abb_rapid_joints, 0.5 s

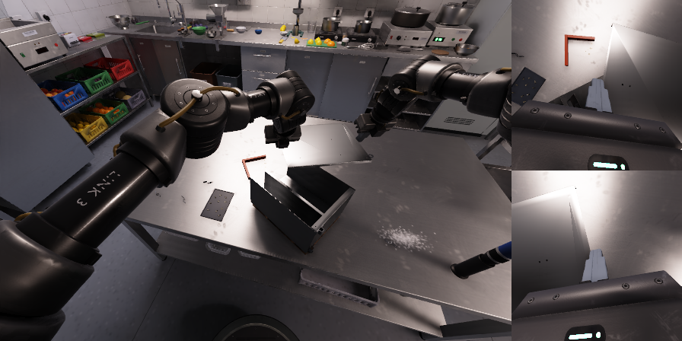R joints 105 33 -124 61 -54 14 -62, 724 -401 1027, 34 2 -94, 9 -100 1, 0. L joints 97 -21 -109 41 -67 -6 -20, 692 -89 1027, 50 0 -87, 8 -100 4, 0. Torso joints 789. Base. Camera 131 -3 1485, 68 0 -73, -1 -100 0
T_ROB_R: MoveAbsJ [104.8,33.1,-123.9,61.2,-54.3,13.7,-61.8], vmax, fine, tool0;
T_ROB_R: g_MoveTo 0.0;
T_ROB_L: MoveAbsJ [96.9,-20.8,-109.4,41.2,-66.9,-6.5,-20.1], vmax, fine, tool0;
T_ROB_L: g_MoveTo 0.0;
Set_torso [789.0];
Set_base [0.0,0.0,0.0];

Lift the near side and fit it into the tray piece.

T_ROB_R: MoveAbsJ [104.0,29.3,-123.3,58.5,-54.1,15.6,-62.2], vmax, fine, tool0;
T_ROB_L: MoveAbsJ [97.3,-16.5,-107.8,47.4,-67.2,-9.0,-17.1], vmax, fine, tool0;
Set_base [0.0,0.0,-13.0];
